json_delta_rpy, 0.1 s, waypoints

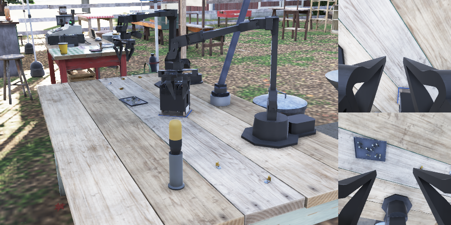R 387 -350 210, 4 0 -100, 35 -94 1, 66. L 355 283 154, 2 13 -99, 76 -65 -7, 31. Camera 897 1484 525, -36 -88 -31, -92 39 -2

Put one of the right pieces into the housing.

{"right": {"position": {"x": 0.4, "y": -0.9, "z": -0.8}, "rotation": {"roll": -0.1, "pitch": 0.1, "yaw": -0.3}}, "left": {"position": {"x": 3.4, "y": 42.2, "z": -11.3}, "rotation": {"roll": 1.2, "pitch": -1.7, "yaw": -0.4}, "grip": 0.52}}
